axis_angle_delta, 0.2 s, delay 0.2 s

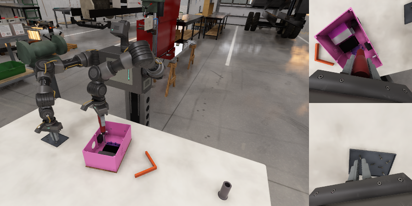R 599 -188 36, 0 0 -100, 35 -94 0, 9. L 498 127 218, 0 0 -100, -50 -86 0, 35. Base. Camera 1080 709 838, -78 -35 -53, -43 90 4

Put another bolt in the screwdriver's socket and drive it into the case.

right position: 0.1 0.0 -1.1; gripper: 1.0
left position: -0.1 -0.1 -0.9; gripper: 2.2
base: 0.0 0.0 0.0
